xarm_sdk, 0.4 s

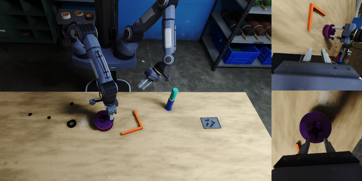R 586 49 87, 1 -1 -100, -95 -31 0, 50. L 436 241 159, 30 -64 -71, 30 -64 71, 32. Base. Camera 1146 90 987, -63 10 -77, 6 99 8
right.set_servo_cartesian([586.0, 49.1, 86.7, -179.8, -0.6, -72.0])
right.set_gripper_position(384)
left.set_servo_cartesian([436.1, 240.6, 158.7, 135.1, -0.1, 25.1])
left.set_gripper_position(248)
base.move(0.0, 0.0, 0.0)

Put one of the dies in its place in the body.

right.set_servo_cartesian([582.9, 45.9, 87.6, -179.9, -0.4, -65.3])
left.set_servo_cartesian([436.0, 240.7, 158.7, 135.1, -0.1, 25.1])
